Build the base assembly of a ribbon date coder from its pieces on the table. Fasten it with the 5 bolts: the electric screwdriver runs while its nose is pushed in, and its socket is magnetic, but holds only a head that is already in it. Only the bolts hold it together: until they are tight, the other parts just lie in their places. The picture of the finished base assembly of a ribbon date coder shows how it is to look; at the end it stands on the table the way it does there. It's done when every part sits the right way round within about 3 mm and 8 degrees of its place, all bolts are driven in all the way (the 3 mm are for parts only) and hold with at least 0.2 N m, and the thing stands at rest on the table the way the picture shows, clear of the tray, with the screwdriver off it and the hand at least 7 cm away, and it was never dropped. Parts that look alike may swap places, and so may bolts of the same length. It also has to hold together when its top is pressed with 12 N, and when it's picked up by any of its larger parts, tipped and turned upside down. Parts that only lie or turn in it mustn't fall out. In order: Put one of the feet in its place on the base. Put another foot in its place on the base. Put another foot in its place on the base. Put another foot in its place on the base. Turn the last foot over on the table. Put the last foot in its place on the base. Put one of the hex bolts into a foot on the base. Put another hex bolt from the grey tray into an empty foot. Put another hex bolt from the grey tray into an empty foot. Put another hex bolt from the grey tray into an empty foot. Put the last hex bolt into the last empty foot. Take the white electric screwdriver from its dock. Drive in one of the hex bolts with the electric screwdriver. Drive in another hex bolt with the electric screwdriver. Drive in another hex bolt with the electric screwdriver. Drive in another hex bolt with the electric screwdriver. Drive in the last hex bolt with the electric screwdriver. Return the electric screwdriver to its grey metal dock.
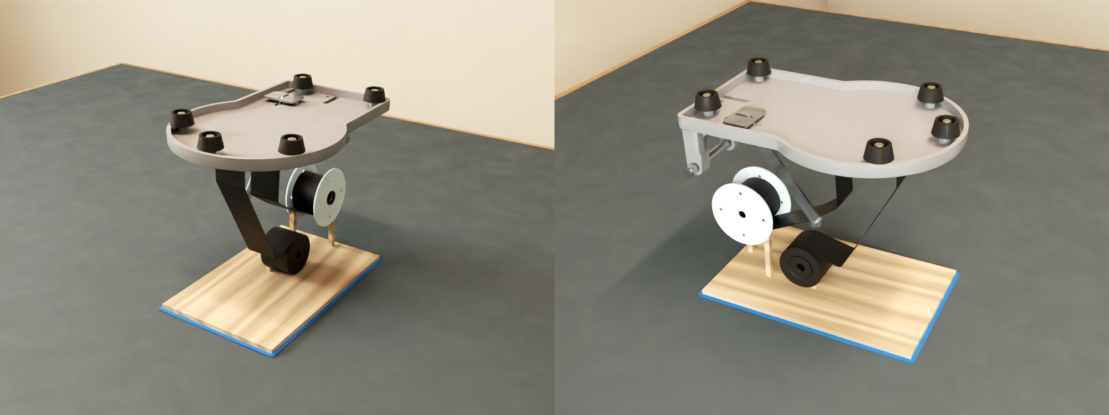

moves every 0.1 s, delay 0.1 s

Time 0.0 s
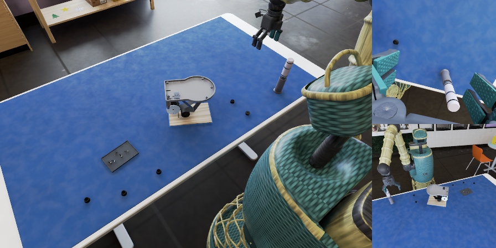C552 R592674507500600500581501559112e624566402

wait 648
B500500501
R497500500 B497500507
R488500499500498500500 B492500520
R475499497500496500500 B486500534
R465498495500495500500 B481499547
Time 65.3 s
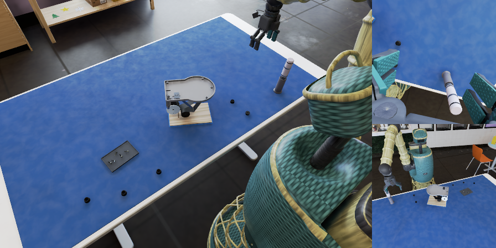C552 R589674506499600500580501560112e623566402

R463499493500494500500 B476499558
R467500491501495500500 B473498565
R474499491501496500500 B471498571
R479499491500497500500 B470498573
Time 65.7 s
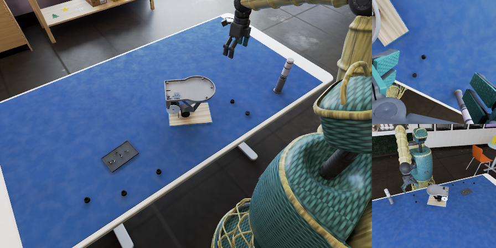C552 R549674489500600500561500579112e609567397

R488500494500498501500 B470498572
R497500498500499501500 B471498569
R505499502 B474498562
R511500507500502500500 B477499553
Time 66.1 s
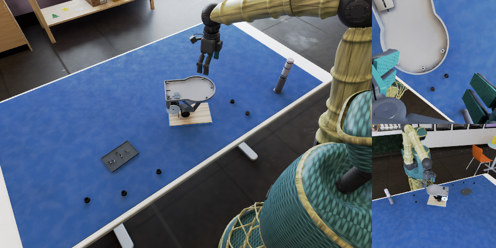C552 R517674460500600500540500592112e599568386

R517500513500504500500 B482499542
R523500517499504500500 B488499530
R525500521499505500500 B493500516
R528501523500506500500
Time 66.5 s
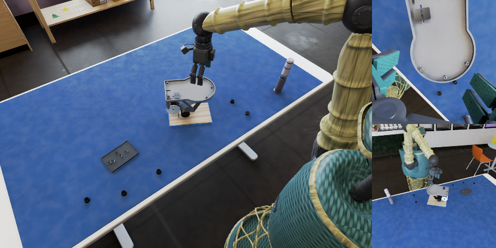C552 R512674447500600500531500595112e599567381

R528500520500505500500
R519500513500503500500
R509499507501502500500
R504500502
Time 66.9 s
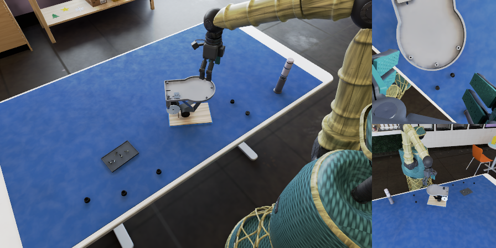C552 R522674455499600499537501593112e605566384

hold
hold
hold
hold
hold
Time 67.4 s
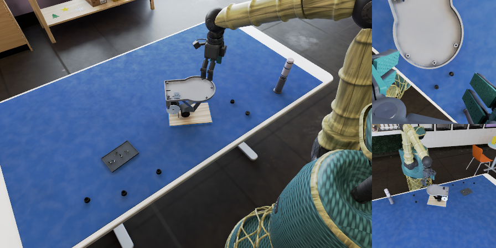C552 R523674455500600500538500593112e606566383

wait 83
R500499500
R500493500e494499489
R500485501e490499482
R495480509500501499500
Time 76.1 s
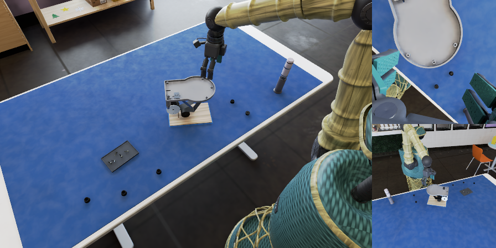C552 R523672456500600500538500593112e605566381

R491482522499502498460
R497499535498504496460
R508516540497507494460
R520527533497509493460
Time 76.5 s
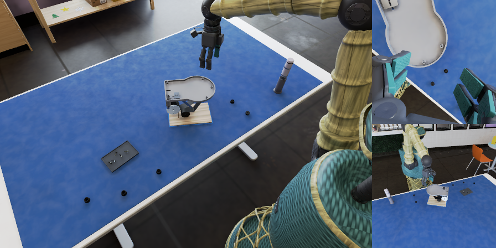C552 R522668466504600498542500591072e599568384

R527533523496510492473
R531536513496509493500
R532538508497508494500
R532539504e495505510
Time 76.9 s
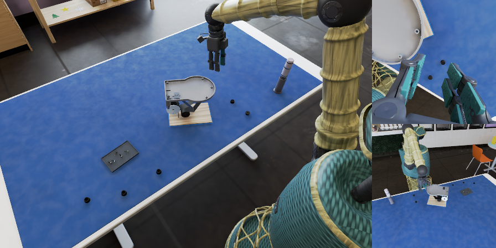C552 R533683476513599490555501584042e592572395

R532540502
R531542500501498501500
R529544499502495503500
R525544498504492506500
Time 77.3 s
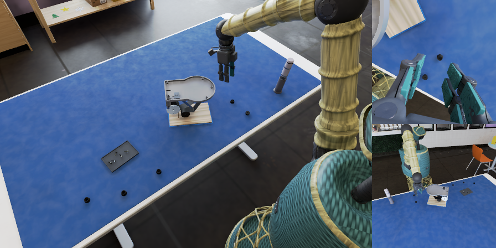C552 R547702476514598490555501584042e593574401

R523544498505491507500
R520545498505491508500
R517547498504491507500
R512542498503493505500
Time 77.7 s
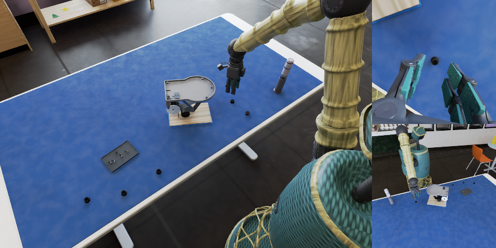C552 R557722476504600497543501590042e600575409

R507535498502496504500
R503525498501498502500
R502518498
R501509499
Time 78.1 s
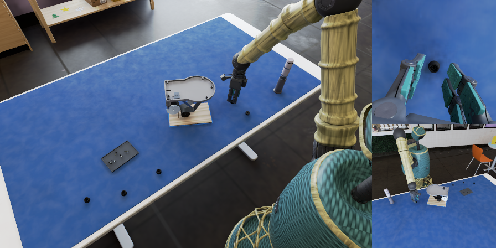C552 R560736475500600499538501592042e602579419

hold
R500499500
hold
hold
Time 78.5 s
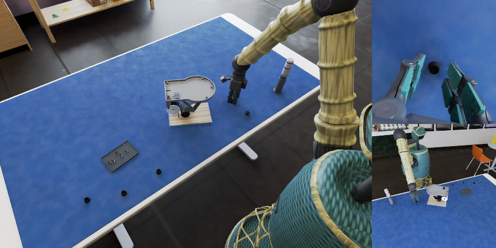C552 R560737475500600499538500592042e600580421

hold
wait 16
R500502499
R500506500
R500508500500500501500
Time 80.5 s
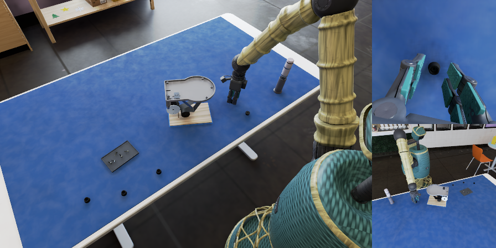C552 R560738475500600500538500592042e600580421

R500507500
R500505500
R500503500
R500502500
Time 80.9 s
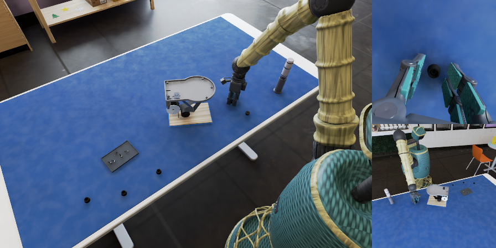C552 R560741475499600499538501592042e600582423

hold
R500500499
R500500499501500500469
hold
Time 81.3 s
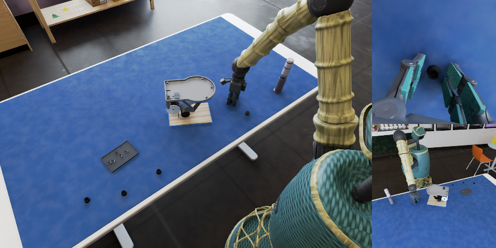C552 R560742475499600499538501592042e599582424

R500500500500500500500
hold
hold
hold
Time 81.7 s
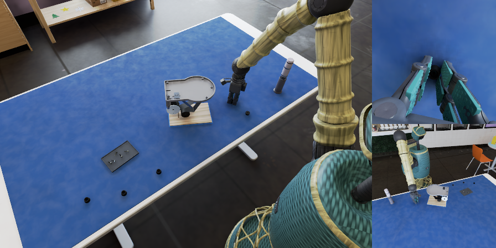C552 R560742475499600500538500592019e599582424

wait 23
R500499499
R500493500
R499484500
R498472500
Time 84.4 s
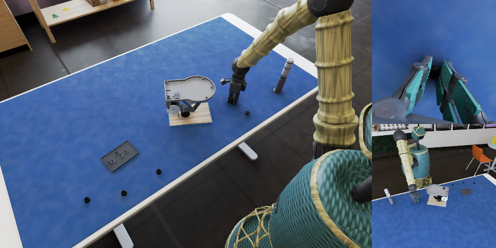C552 R560741475499600500538500592019e600581423

R497463499
R493456499
R489453499
R485452499
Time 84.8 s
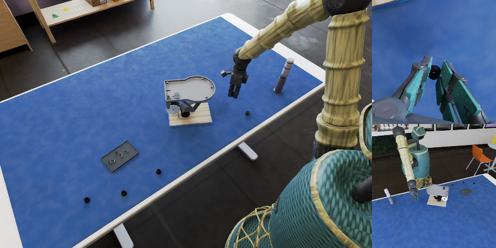C552 R558726475499600500538500592019e606575414

R481453499
R475456498
R471461497
R466465497
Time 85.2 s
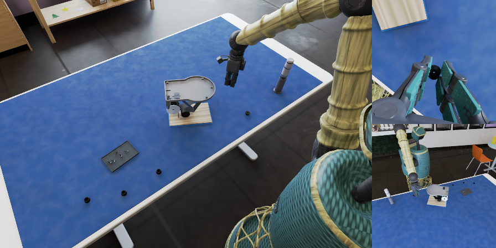C552 R550705475499600500538500592019e609570403

R462468497
R458473497
R455478496
R453486495
